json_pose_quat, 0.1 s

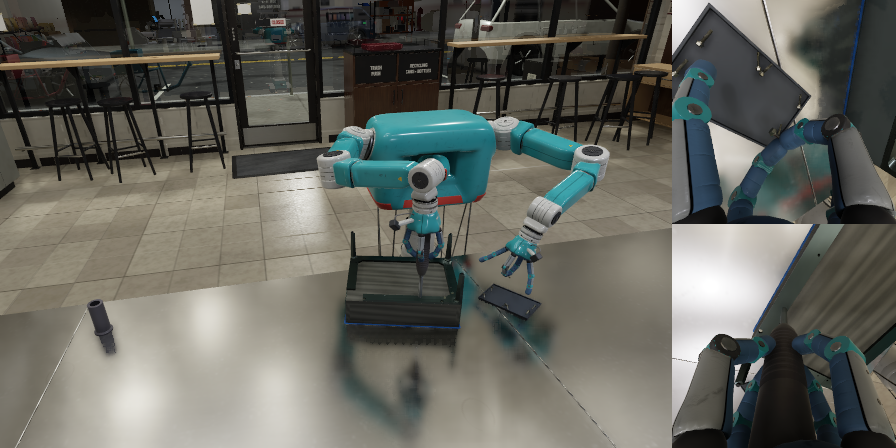R 562 -195 219, 0 2 -100, -88 47 1, 25, tips 0 -19 122, 19 0 122, 0 20 122, -19 0 122. L 499 86 74, 4 -42 -91, 54 -76 37, 0, tips 0 5 110, 75 0 122, 0 -6 110, -84 0 118. Base. Camera 1484 -544 793, -89 12 -45, 15 99 -3
{"right": {"position": [0.562, -0.195, 0.219], "rotation": [0.003, -0.517, 0.856, 0.009], "gripper": 0.025, "thumb": [0.000, -0.019, 0.122], "index": [0.019, 0.000, 0.122], "middle": [0.000, 0.020, 0.122], "ring": [-0.019, 0.000, 0.122]}, "left": {"position": [0.499, 0.086, 0.074], "rotation": [0.210, 0.936, 0.279, -0.041], "gripper": 0.000, "thumb": [0.000, 0.005, 0.110], "index": [0.075, 0.000, 0.122], "middle": [0.000, -0.006, 0.110], "ring": [-0.084, 0.000, 0.118]}, "base": [0.000, 0.000, 0.000]}

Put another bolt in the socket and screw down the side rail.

{"right": {"position": [0.562, -0.196, 0.210], "rotation": [0.000, -0.517, 0.856, 0.011], "gripper": 0.010, "thumb": [0.001, 0.006, 0.107], "index": [-0.016, 0.004, 0.097], "middle": [0.003, -0.016, 0.096], "ring": [0.013, 0.004, 0.100]}, "left": {"position": [0.498, 0.085, 0.078], "rotation": [0.235, 0.949, 0.208, -0.024], "thumb": [0.000, 0.001, 0.108], "index": [0.076, 0.000, 0.122], "middle": [0.000, 0.001, 0.105], "ring": [-0.085, 0.000, 0.118]}}
